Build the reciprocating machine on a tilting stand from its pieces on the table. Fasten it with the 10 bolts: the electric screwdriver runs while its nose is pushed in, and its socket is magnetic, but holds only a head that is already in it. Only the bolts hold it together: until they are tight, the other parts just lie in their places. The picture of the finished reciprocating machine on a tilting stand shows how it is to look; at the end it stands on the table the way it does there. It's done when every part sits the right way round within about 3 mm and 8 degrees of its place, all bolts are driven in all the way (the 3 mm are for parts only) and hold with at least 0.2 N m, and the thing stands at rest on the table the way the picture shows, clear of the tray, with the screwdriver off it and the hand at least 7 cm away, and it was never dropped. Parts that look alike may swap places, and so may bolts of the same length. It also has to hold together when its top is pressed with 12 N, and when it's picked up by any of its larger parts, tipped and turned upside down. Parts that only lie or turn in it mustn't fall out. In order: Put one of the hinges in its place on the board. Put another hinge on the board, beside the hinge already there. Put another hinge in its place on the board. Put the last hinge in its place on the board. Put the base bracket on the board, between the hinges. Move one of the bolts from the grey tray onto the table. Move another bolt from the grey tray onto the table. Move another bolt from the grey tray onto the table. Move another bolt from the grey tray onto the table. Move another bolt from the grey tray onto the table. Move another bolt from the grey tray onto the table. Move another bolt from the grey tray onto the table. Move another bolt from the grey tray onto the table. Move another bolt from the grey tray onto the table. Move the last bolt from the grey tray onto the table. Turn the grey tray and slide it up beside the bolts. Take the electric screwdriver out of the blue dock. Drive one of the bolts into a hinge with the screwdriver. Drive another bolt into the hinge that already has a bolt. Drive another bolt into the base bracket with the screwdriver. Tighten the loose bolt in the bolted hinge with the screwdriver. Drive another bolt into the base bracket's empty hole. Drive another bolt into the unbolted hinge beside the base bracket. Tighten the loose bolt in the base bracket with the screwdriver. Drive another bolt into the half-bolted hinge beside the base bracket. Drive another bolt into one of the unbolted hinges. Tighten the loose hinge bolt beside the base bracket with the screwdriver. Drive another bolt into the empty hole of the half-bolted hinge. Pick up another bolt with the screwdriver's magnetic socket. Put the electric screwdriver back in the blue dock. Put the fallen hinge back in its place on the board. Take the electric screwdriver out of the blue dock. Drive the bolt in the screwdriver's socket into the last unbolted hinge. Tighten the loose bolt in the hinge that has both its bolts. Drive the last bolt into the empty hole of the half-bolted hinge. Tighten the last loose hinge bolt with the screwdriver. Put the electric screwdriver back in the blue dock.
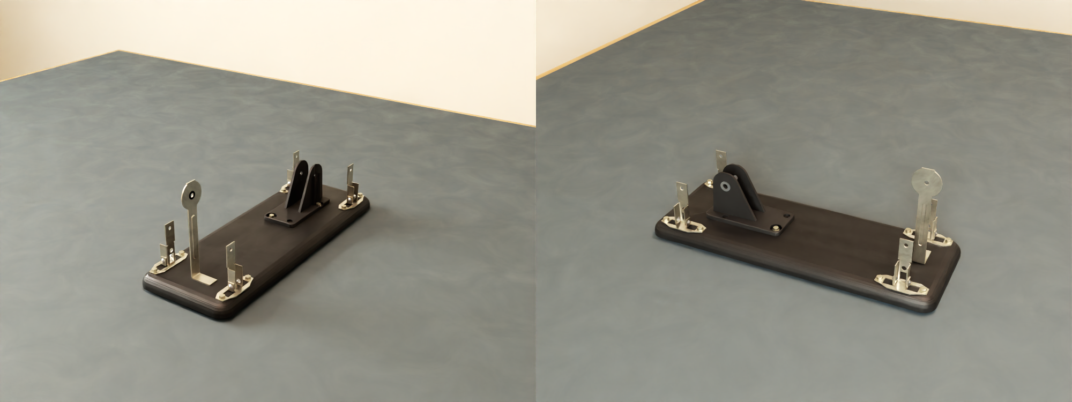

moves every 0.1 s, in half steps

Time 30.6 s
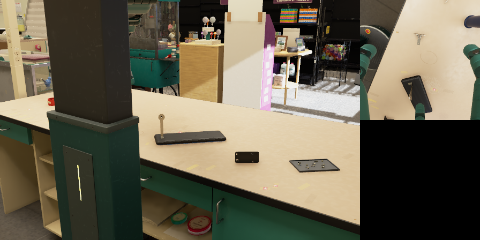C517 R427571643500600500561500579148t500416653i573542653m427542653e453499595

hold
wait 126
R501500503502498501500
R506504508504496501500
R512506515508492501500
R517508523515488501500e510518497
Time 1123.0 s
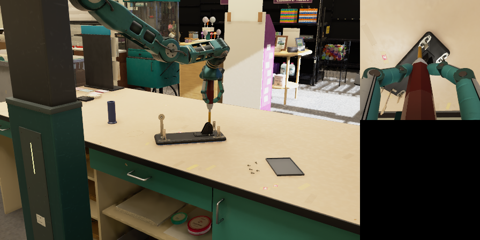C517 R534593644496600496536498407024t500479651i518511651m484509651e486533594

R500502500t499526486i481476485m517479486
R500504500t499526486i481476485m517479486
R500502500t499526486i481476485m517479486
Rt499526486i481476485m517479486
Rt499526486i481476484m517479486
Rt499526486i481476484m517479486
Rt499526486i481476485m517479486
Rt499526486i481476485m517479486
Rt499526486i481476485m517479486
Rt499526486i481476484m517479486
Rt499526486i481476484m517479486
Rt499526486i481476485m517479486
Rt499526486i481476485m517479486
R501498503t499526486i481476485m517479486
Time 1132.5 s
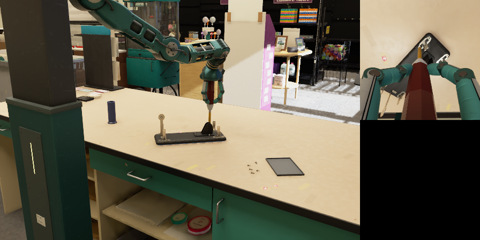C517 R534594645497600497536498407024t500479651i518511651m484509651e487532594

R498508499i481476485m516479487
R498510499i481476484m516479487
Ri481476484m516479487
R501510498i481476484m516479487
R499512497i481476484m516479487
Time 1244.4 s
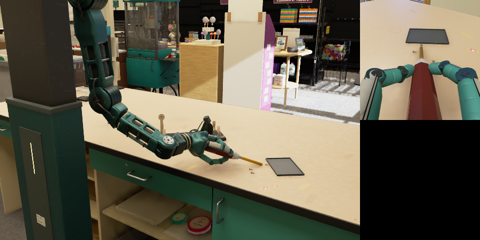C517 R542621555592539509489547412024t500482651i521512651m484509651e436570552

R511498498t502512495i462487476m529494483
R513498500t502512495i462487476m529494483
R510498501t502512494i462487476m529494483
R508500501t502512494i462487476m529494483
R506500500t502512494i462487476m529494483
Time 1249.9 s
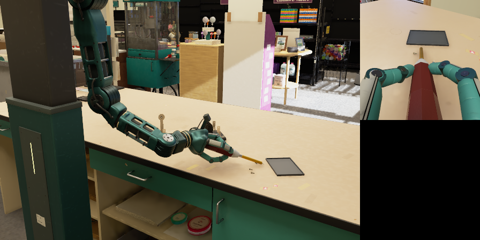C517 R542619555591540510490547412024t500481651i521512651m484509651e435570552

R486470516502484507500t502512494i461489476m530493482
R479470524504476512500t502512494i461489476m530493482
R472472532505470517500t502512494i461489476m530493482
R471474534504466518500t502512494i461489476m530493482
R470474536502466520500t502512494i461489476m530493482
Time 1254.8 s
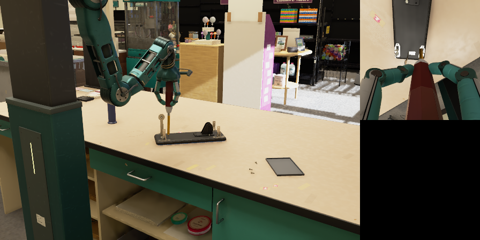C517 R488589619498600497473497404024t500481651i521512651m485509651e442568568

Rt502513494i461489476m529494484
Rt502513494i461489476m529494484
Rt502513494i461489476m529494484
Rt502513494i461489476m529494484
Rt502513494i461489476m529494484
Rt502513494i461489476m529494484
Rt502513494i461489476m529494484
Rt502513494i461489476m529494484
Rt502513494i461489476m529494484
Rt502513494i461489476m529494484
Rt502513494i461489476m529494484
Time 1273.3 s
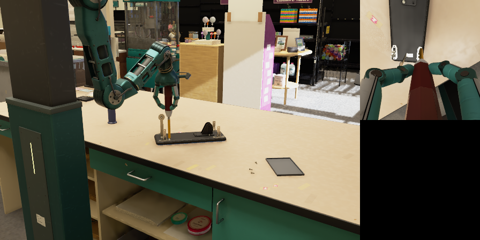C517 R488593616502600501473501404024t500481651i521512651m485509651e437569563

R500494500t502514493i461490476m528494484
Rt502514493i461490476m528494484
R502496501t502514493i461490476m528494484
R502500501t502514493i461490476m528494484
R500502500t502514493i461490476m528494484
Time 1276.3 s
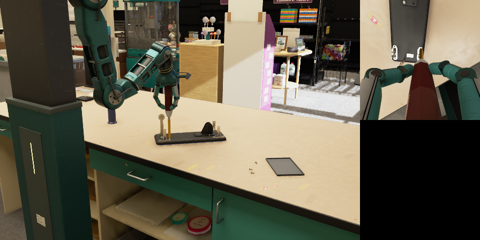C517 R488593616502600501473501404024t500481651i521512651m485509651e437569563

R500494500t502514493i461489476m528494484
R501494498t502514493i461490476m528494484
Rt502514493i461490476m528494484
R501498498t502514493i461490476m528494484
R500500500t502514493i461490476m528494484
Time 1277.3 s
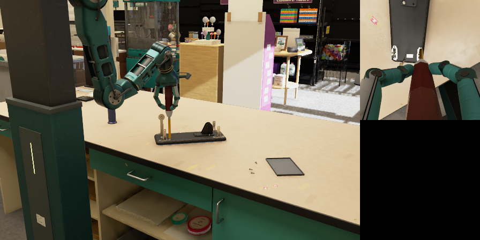C517 R488593616502600501472501404024t500481651i521512651m485509651e437569563

Rt502514493i461490476m528494484
Rt502514493i461490476m528494484
Rt502514493i461490476m528494484
Rt502514493i461490476m528494484
Rt502514493i461489476m528494484
Rt502514493i461489476m528494484
Rt502514493i461489476m528494484
Rt502514493i461489476m528494484
Rt502514493i461489476m528494484
Rt502514493i461489476m528494484
Rt502514493i461489476m528494484
Rt502514493i461489476m528494484
Rt502514493i461489476m528494484
Rt502514493i461489476m528494484
Rt502514493i461489476m528494484
Rt502514493i461489476m528494484
Rt502514493i461489476m528494484
Rt502514493i461489476m528494484
R498504499t502514493i461489476m528494484
R498500499t502514493i461489476m528494484
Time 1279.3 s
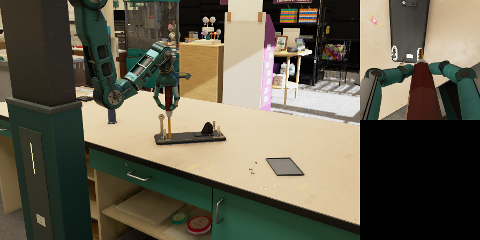C517 R488593616502600501473501404024t500481651i521512651m485509651e437569563

R498496499t502514493i461489476m528494484
R500494500t502514493i461489476m528494484
R500494500t502514493i461489476m528494484
Rt502514493i461489476m528494484
Rt502514493i461489476m528494484
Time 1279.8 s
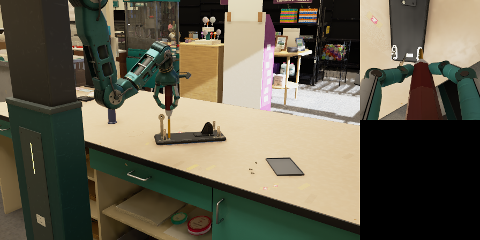C517 R488592616501600501473501404024t500481651i521512651m485509651e437569563

R498500499t502514493i461489476m528494484
R498502499t502514493i461489476m528494484
R500504500t502514493i461489476m528494484
R500504500t502514493i461489476m528494484
R501506498t502514493i461489476m528494484
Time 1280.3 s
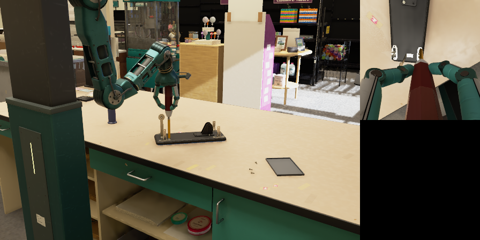C517 R488593616502600501473501404024t500481651i521512651m485509651e437569563

R501508498t502514493i461489476m528494484
R500506500t502514493i461489476m528494484
Rt502514493i461489476m528494485
Rt502514493i461489476m528494485
Rt502514493i461489476m528494485
Rt502514493i461489476m528494485
Rt502514493i461489476m528494485
Rt502514493i461489476m528494485
Rt502514493i461489476m528494485
Rt502514493i461489476m528494485
Rt502514493i461489476m528494485
Rt502514493i461489476m528494485
Rt502514493i461489476m528494485
Rt502514493i461489476m528494485
Rt502514493i461489476m528494485
Rt502514493i461489476m528494485
Rt502514493i461489476m528494485
Rt502514493i461489476m528494485
Rt502514493i461489476m528494485
Rt502514493i461489476m528494485
R498500499t502514493i461489476m528494485
R498496499t502514493i461489476m528494485
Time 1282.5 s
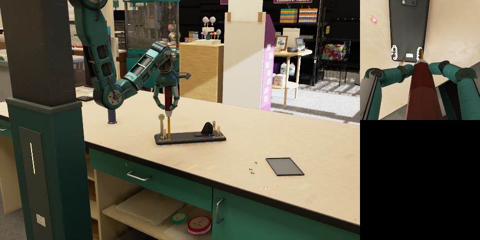C517 R487593616502600501473501404024t500481651i521512651m485509651e437569563

R500494500t502514493i461489476m528494485
Rt502514493i461489476m528494484
R499494502t502514493i461489476m528494484
Rt502514493i461489476m528494484
Rt502514493i461489476m528494484
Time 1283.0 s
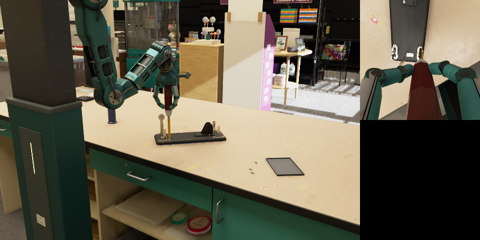C517 R487592616501600501473501404024t500481651i521512651m485509651e437569564

Rt502514493i461489476m528494484
Rt502514493i461489476m528494484
Rt502514493i461489476m528494484
Rt502514493i461489476m528494484
Rt502514493i461489476m528494484
Rt502514493i461489476m528494484
Rt502514493i461489476m528494484
Rt502514493i461489476m528494484
Rt502514493i461489476m528494484
Rt502514493i461489476m528494484
Rt502514493i461489476m528494484
Rt502514493i461489476m528494484
Rt502514493i461489476m528494484
Rt502514493i461489476m528494484
Rt502514493i461489476m528494484
Rt502514493i461489476m528494484
Rt502514493i461489476m528494484
Rt502514493i461489476m528494484
Rt502514493i461489476m528494484
Rt502514493i461489476m528494484
Rt502514493i461489476m528494484
Rt502514493i461489476m528494484
R501494503t502514493i461489476m528494484
R502486507t502514493i461489476m528494484
R502482513t502514493i461489476m528494484
R501484515t502514493i461489476m528494484
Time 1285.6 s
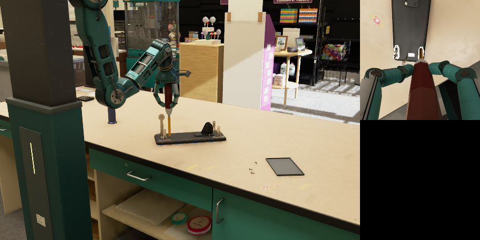C517 R488590617501600501472501404024t500481651i521512651m485509651e439569565

R502490511t502514493i461489476m528494484
Rt502514493i461489476m528494484
Rt502514493i461489476m528494484
Rt502514493i461489476m528494484
Rt502514493i461489476m528494484
Rt502514493i461489476m528494484
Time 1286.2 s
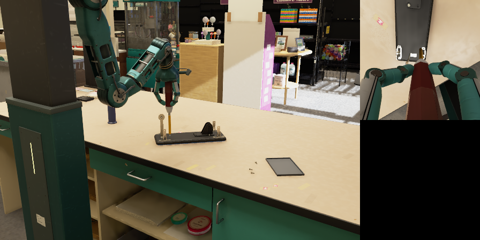C517 R488589619501600501473501404024t500481651i521512651m485509651e440568566

Rt502514493i461489476m528494484
Rt502514493i461489476m528494484
Rt502514493i461489476m528494484
Rt502514493i461489476m528494484
Rt502514493i461489476m528494484
Rt502514493i461489476m528494484
Rt502514493i461489476m528494484
Rt502514493i461489476m528494484
Rt502514493i461489476m528494484
Rt502514493i461489476m528494484
Rt502514494i461489476m528494484
Rt502514494i461489476m528494484
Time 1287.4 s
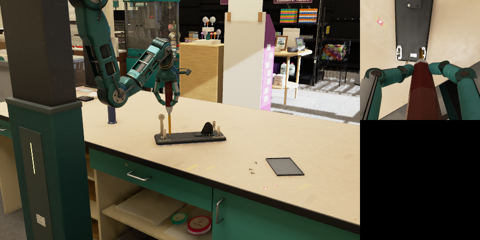C517 R488589619501600501473501404024t500481651i521512651m485509651e440568566

Rt502514493i461489476m528494484
Rt502514493i461489476m528494484
Rt502514493i461489476m528494484
Rt502514493i461489476m528494484
Rt502514493i461489476m528494484
Rt502514493i461489476m528494484
Rt502514493i461489476m528494484
Rt502514493i461489476m528494484
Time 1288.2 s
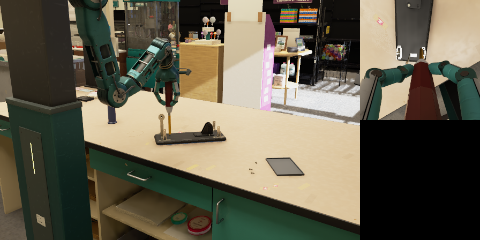C517 R488589619501600501473501404024t500481651i521512651m485509651e440568566

Rt502514493i461489476m528494484
Rt502514493i461489476m528494484
Rt502514493i461489476m528494484
Rt502514493i461489476m528494484
Rt502514493i461489476m528494484
Rt502514493i461489476m528494484
Rt502514493i461489476m528494484
Rt502514493i461489476m528494484
Rt502514493i461490476m528494484
Rt502514493i461490476m528494484
Rt502514493i461490476m528494484
Rt502514493i461490476m528494484
Rt502514493i461490476m528494484
Rt502514493i461490476m528494484
Rt502514493i461490476m528494484
Rt502514493i461490476m528494484
Rt502514493i461490476m528494484
Rt502514493i461490476m528494484
Rt502514493i461490476m528494484
Rt502514493i461490476m528494484
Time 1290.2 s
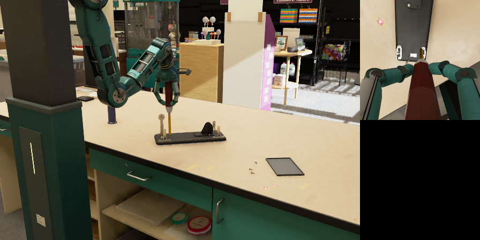C517 R488589619501600501473501404024t500481651i521512651m485509651e440568566

Rt502514493i461490476m528494484
Rt502514493i461490476m528494484
Rt502514493i461490476m528494484
Rt502514493i461490476m528494484
Rt502514493i461490476m528494484
Rt502514493i461490476m528494484
Rt502514493i461490476m528494484
Rt502514493i461490476m528494484
Rt502514493i461490476m528494484
Rt502514493i461490476m528494484
Rt502514493i461490476m528494484
Rt502514493i461490476m528494484
Rt502514493i461490476m528494484
Rt502514493i461490476m528494484
Rt502514493i461490476m528494484
Rt502514493i461490476m528494484
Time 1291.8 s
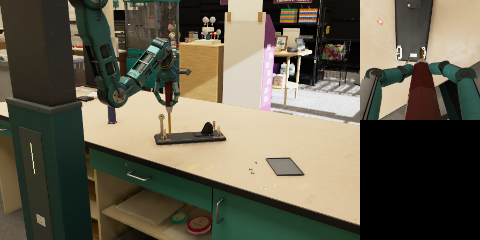C517 R488589619501600501473501404024t500481651i521512651m485509651e440568566

Rt502514493i461490476m528494484
Rt502514493i461490476m528494484
Rt502514493i461490476m528494484
Rt502514493i461490477m528494484
Rt502514493i461490477m528494484
Rt502514493i461490476m528494484
R499502491t502514493i461490476m528494484
R497508484t502514493i461490476m528494484
R498512487t502514493i461490477m528494484
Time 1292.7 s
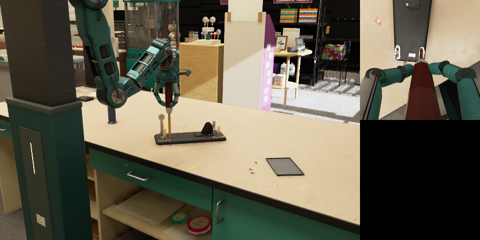C517 R488590617501600501472501404024t500481651i521512651m485509651e439569565

R500510494t502514493i461490477m528494484
Rt502514493i461490477m528494484
R500500500t502514493i461490476m528494484
Rt502514493i461490476m528494484
Rt502514493i461490476m528494484
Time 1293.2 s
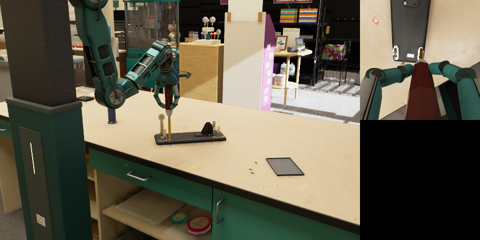C517 R488592617501600501473501404024t500481651i521512651m485509651e438569564

Rt502514493i461490477m528494484
Rt502514493i461490477m528494484
Rt502514493i461490477m528494484
Rt502514493i461490476m528494484
Rt502514493i461490476m528494484
R500498500t502514493i461490477m528494484
Rt502514493i461490477m528494484
Rt502514493i461490477m528494484
Rt502514493i461490477m528494484
Rt502514493i461490477m528494484
Rt502514493i461490477m528494484
Rt502514493i461490477m528494484
Rt502514493i461490477m528494484
Rt502514493i461490477m528494484
Rt502514493i461490477m528494484
Rt502514493i461490477m528494484
Rt502514493i461490477m528494484
Rt502514493i461490477m528494484
Rt502514493i461490477m528494484
R500500500t502514493i461490477m528494484
Rt502514493i461490477m528494484
R500502500t502514493i461490477m528494484
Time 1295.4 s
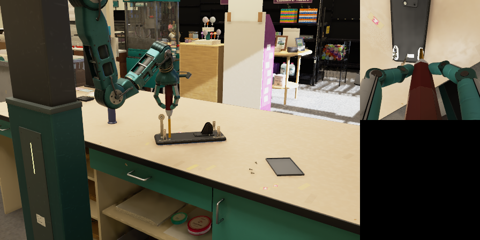C517 R488592617501600501473501404024t500481651i521512651m485509651e438569564

R500502500t502514493i461490477m528494484
R498504499t502514493i461490477m528494484
R498504499t502514493i461490477m528494484
R500504500t502514493i461490477m528494484
R500502500t502514493i461490477m528494484
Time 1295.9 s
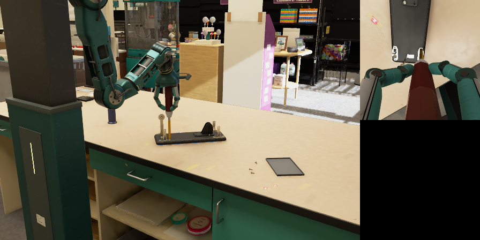C517 R488594617501600501473501404024t500481651i521512651m485509651e437569564

Rt502514493i461490477m528494484
Rt502514493i461490477m528494484
Rt502514493i461490477m528494484
Rt502514493i461490477m528494484
Rt502514493i461490477m528494484
Rt502514493i461490477m528494484
Rt502514493i461490477m528494484
Rt502514493i461490477m528494484
Rt502514493i461490477m528494484
R500498500t502514493i461490477m528494484
R498496499t502514493i461490477m528494484
R496494499t502514493i461490477m528494484
Rt502514493i461490477m528494484
Rt502514493i461490477m528494484
Rt502514493i461490477m528494484
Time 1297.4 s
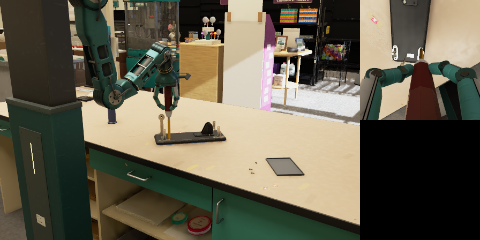C517 R487593617502600501473501404024t500481651i521512651m485509651e437569563

Rt502514493i461490477m528494484
Rt502514493i461490477m528494484
R498496499t502514493i461490477m528494484
Rt502514493i461490477m528494484
Rt502514493i461490477m528494484
Rt502514493i461490477m528494484
R500496500t502514493i461490477m528494484
Rt502514493i461490477m528494484
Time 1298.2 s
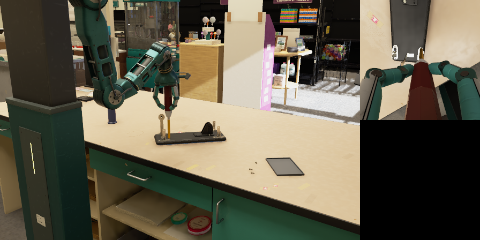C517 R487593617501600501473501404024t500481651i521512651m485509651e437569563

Rt502514493i461490477m528494484
Rt502514493i461490477m528494484
Rt502514493i461490477m528494484
Rt502514493i461490477m528494484
Rt502514493i461490477m528494484
R501496498t502514493i461490477m528494484
Rt502514493i461490477m528494484
Rt502514493i461490477m528494484
Rt502514493i461490477m528494484
Rt502514493i461490477m528494484
Rt502514493i461490477m528494484
Rt502514493i461490477m528494484
Rt502514493i461490477m528494484
Rt502514493i461490477m528494484
Rt502515493i461490477m528494484
Rt502515493i461490477m528494484
R499492504t502514492i461490476m528494484
R499482508t502514492i461490476m528494484
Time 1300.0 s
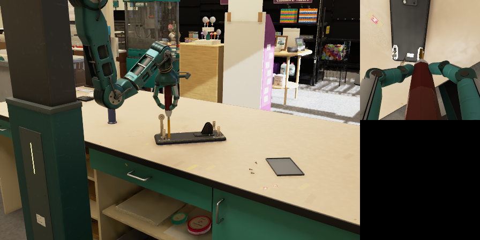C517 R487592617501600501473501404024t500481651i521512651m485509651e438569564

R504478514501500503500t502514493i461490477m528494484
R504482518t502514493i461490476m528494484
R503490516t502514493i461490476m528494484
Rt502514493i461490476m528494484
Rt502514493i461490476m528494484
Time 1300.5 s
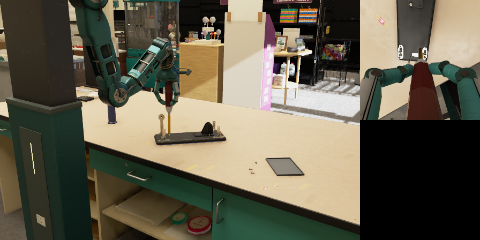C517 R488589620500600501473501404024t500481651i521512651m485509651e441568567

R500496500t502514493i461490476m528494484
Rt502514493i461490476m528494484
Rt502514493i461490476m528494484
Rt502514493i461490476m528494484
Rt502514493i461490476m528494484
Rt502514493i461490476m528494484
Rt502514493i461490476m528494484
Rt502514493i461490476m528494484
